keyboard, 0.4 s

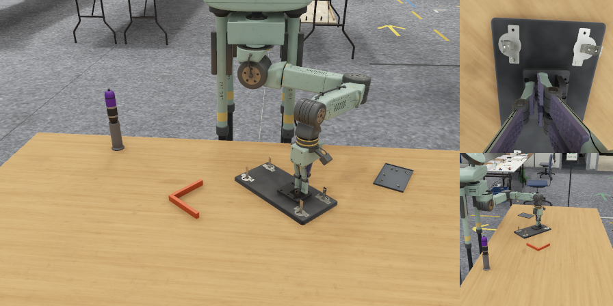R 216 737 1083, 0 100 0, -75 0 -66, 2. Base. Camera 788, 0 50 87, 100 1 0

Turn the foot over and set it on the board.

> f5 x2
